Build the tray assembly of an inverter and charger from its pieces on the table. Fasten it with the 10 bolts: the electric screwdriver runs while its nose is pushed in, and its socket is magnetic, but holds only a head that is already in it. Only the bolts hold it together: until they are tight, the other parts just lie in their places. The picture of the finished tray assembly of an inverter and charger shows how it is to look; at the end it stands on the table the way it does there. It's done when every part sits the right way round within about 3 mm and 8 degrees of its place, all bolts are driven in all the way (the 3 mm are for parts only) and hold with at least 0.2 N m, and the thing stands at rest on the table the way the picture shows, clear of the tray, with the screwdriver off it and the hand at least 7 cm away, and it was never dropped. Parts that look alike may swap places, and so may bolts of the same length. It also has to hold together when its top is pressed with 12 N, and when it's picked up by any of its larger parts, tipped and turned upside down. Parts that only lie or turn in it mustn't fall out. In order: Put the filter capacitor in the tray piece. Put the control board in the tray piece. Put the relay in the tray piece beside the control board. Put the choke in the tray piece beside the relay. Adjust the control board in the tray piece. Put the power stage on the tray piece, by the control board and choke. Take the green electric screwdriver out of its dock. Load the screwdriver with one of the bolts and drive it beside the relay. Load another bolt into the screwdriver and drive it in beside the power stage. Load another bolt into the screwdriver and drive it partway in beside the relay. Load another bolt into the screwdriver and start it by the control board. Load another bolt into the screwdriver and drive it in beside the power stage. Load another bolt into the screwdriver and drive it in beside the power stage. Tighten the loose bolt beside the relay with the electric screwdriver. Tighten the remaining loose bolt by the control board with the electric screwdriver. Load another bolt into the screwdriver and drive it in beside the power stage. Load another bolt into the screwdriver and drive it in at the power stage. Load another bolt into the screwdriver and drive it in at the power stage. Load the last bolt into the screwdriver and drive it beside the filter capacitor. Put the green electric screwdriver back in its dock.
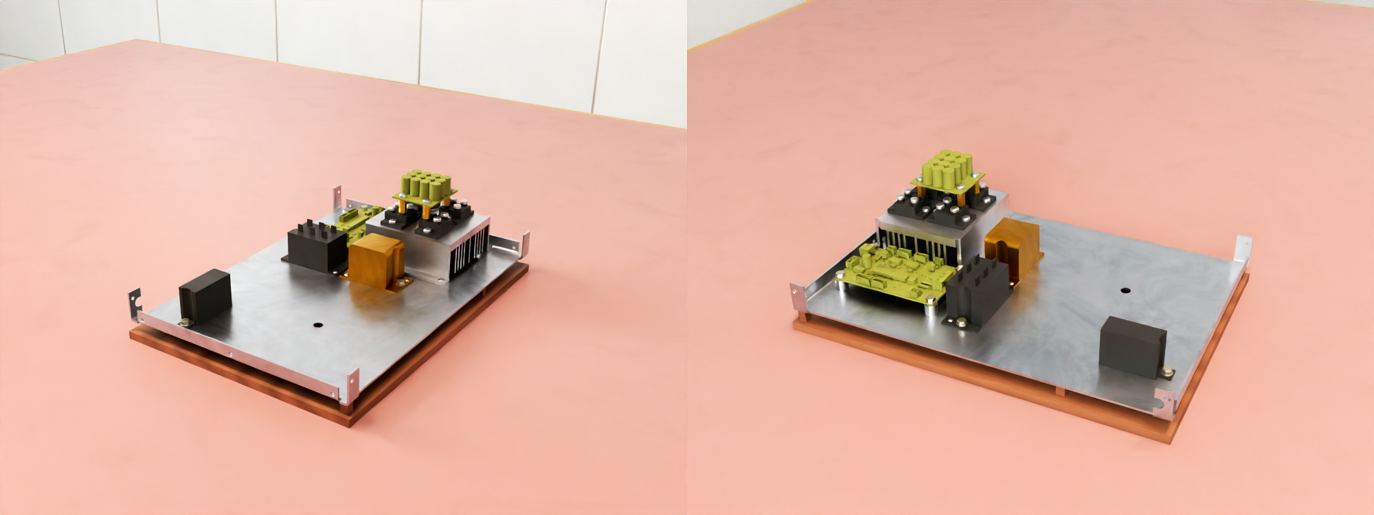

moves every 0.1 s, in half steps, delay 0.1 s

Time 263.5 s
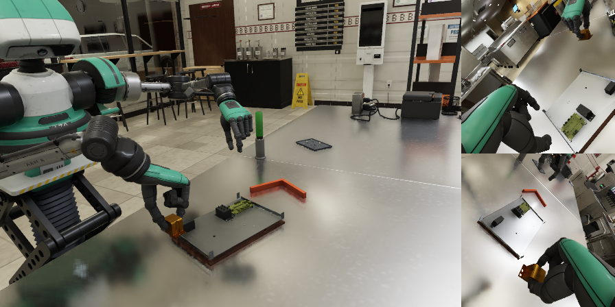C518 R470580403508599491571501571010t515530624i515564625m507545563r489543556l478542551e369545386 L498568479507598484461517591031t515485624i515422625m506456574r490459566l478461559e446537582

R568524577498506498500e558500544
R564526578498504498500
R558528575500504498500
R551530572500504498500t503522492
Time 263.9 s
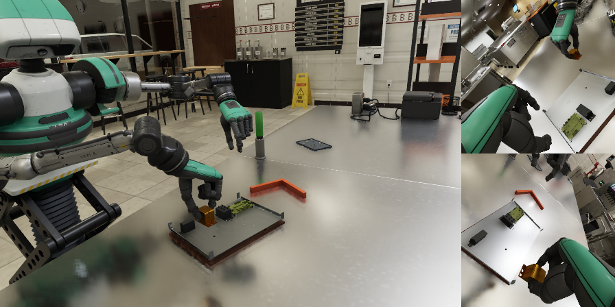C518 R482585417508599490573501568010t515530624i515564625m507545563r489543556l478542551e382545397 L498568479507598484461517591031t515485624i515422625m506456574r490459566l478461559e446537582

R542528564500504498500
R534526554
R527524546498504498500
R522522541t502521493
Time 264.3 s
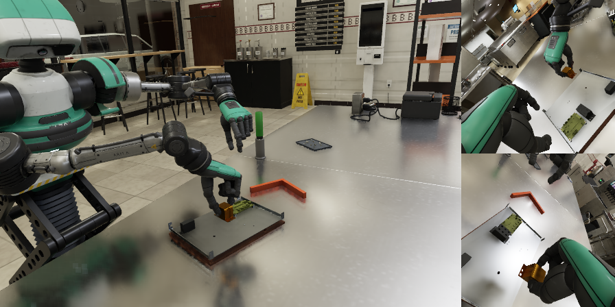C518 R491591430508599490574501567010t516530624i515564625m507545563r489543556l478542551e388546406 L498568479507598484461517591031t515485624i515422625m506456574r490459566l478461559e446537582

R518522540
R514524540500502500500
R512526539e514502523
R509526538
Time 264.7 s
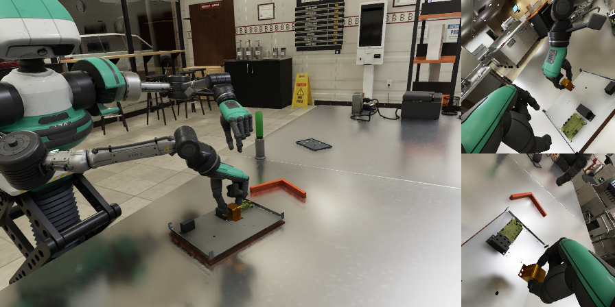C518 R494596438508599490576501565010t516530624i515564625m507545563r489543556l478542551e392547413 L498568479507598484461517591031t515485624i515422625m506456574r490459566l478461559e446537582

R507524536
R503522533500502498500
R502518529e505500515
R502514521
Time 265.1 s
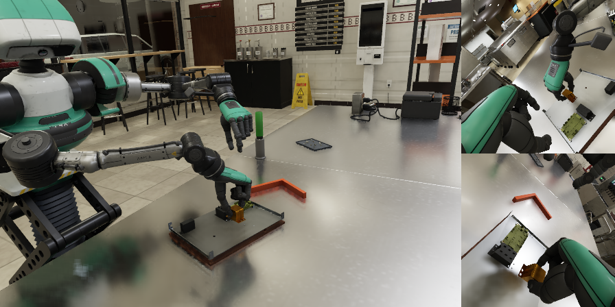C518 R496602446508599490576500564010t516530624i515564625m507545563r489543556l478542551e393548416 L498568479507598484461517591031t515485624i515422625m506456574r490459566l478461559e446537582

R503506513
Re504498501
hold
hold
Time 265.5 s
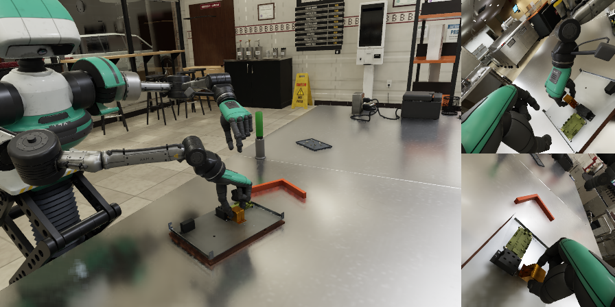C518 R496604448508599490576500564010t516530624i515564625m507545563r489543556l478542551e394548417 L498569479507598484461517591031t515485624i515422625m506456574r490459566l478461559e446537582

hold
Rt501522493
hold
hold
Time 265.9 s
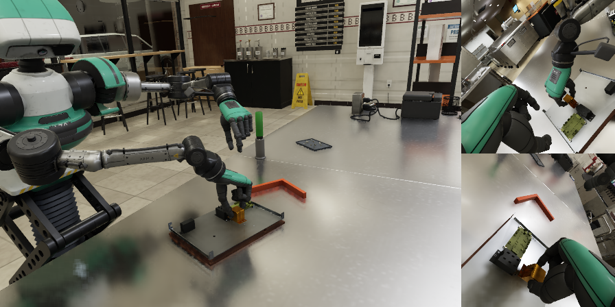C518 R496603448509599490576500564010t515530624i515564625m507545563r489543556l478542551e394548417 L498568479507598484461518591031t515485624i515422625m506456574r490459566l478461559e446537582

hold
hold
hold
hold
hold
hold
hold
hold
hold
hold
hold
hold
hold
hold
hold
hold
hold
hold
hold
hold
Rt502522492
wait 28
R498498502
R498500502
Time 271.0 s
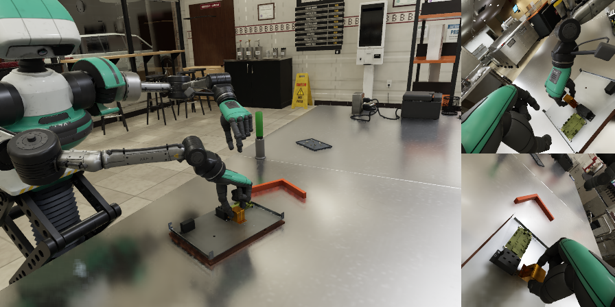C518 R496604448509599490576500564010t515530624i515564625m507545563r489543556l478542551e394548417 L498568479507598484461517591031t515485624i515422625m506456574r490459566l478461559e446537582

R498504502498500498500e498498491
R498508502499500496500
R498508502
R498506502
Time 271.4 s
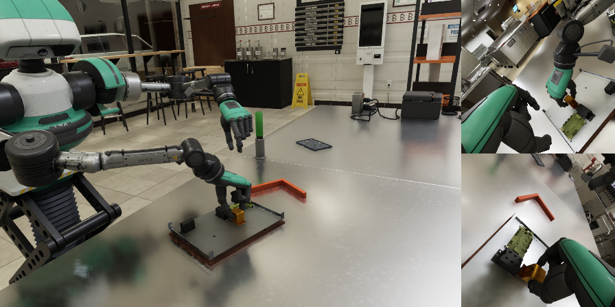C518 R496605448510599489577499564010t515530624i515564625m507545563r489543556l478542551e393548416 L498568479507598484461517591031t515485624i515422625m506456574r490459566l478461559e446537582

R498504502
hold
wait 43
Rt503521493
hold
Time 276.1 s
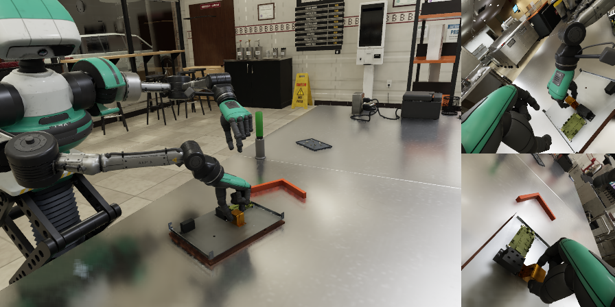C518 R496606448510599489576499564010t515530624i515564625m507545563r489543556l478542551e393549416 L498568479507598484461517591031t515485624i515422625m506456574r490459566l478461559e446537582

hold
hold
Rt501522492
hold
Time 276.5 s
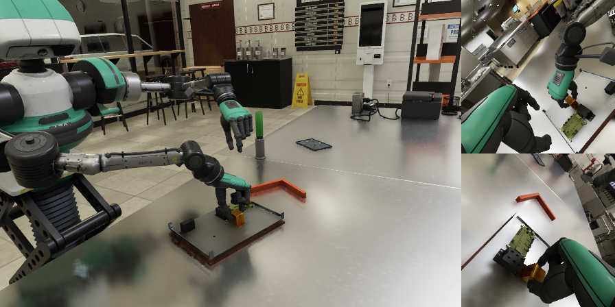C518 R496606448510599489576499564010t516530624i515564625m507545563r489543556l478542551e393549416 L498568479507598484461517591031t515485624i515422625m506456574r490459566l478461559e446537582

hold
Rt502521493
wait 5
R500498502498498498500
Rt501521493
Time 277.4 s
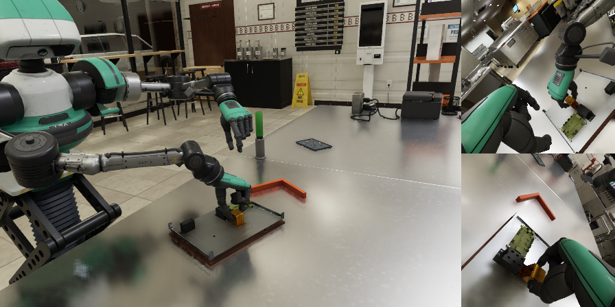C518 R496606449511599489576499565010t516530624i515564625m507545563r489543556l478542551e393549416 L498568479507598484461517591031t515485624i515422625m506456574r490459566l478461559e446537582

R500500502
R500500500
R500500500
R500500500
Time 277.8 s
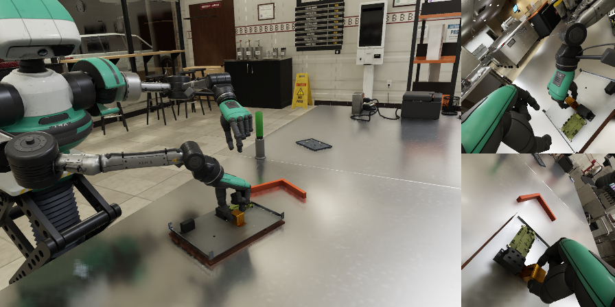C518 R496606449511599489576499565010t515530624i515564625m507545563r489543556l478542551e393549416 L498568479507598484461517591031t515485624i515422625m506456574r490459566l478461559e446537582

hold
R500500500
R500502500
R500498500i504479492
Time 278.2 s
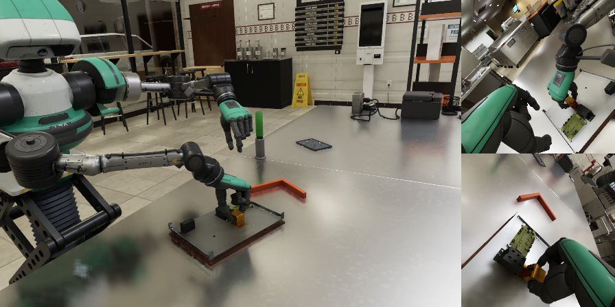C518 R496607449511599489576499565010t515530624i515564625m507545563r489543556l478542551e393549416 L498568479507598484461518591031t515485624i515422625m506456574r490459566l478461559e446537582

hold
hold
hold
hold
hold
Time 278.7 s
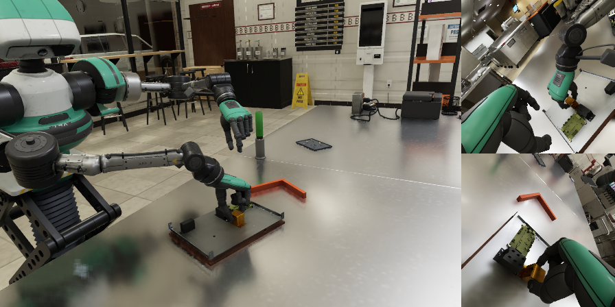C518 R496607448511599489576499565010t516530624i516564625m507545563r489543556l478542551e393549416 L498568479507598484461517591031t515485624i515422625m506456574r490459566l478461559e446537582

hold
hold
hold
hold
Rt502522492
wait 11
Rt503522493
hold
hold
hold
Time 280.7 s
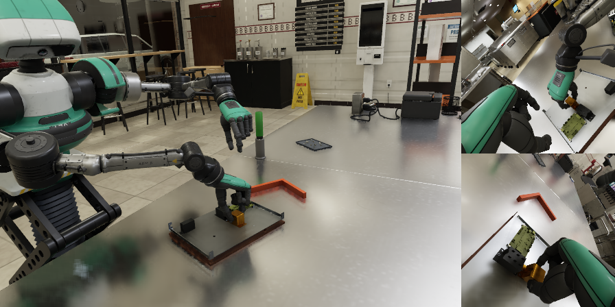C518 R496607449511599489576499565010t516529624i516564625m507545563r489543556l478542551e393549416 L498568479507598484461517591031t515485624i515422625m506456574r490459566l478461559e446537582

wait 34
R498500502500502500500
hold
R500500502500500500500
hold
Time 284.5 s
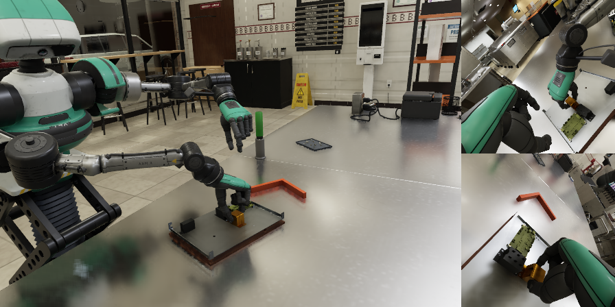C518 R496607449511599488576499565010t516529624i516564625m507545563r489543556l478542551e393549416 L498568479507598484461517591031t515485624i515422625m506456574r490459566l478461559e446537582

R500500502500502500500t503522492
hold
R498500502500498500500
hold
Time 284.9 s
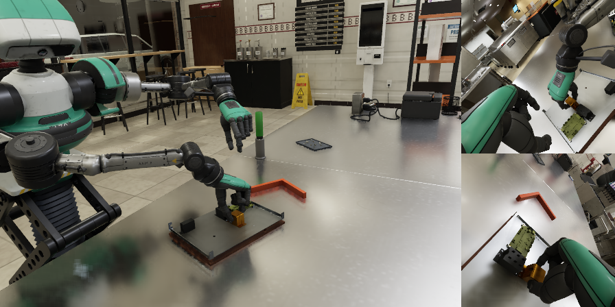C518 R496607449511599488577499564010t516529624i516564625m507545563r489543556l478542551e393549416 L498568479507598484461517591031t515485624i515422625m506456574r490459566l478461559e446537582

R498500500500502500500
hold
R500500498500498500500
Rt504522493
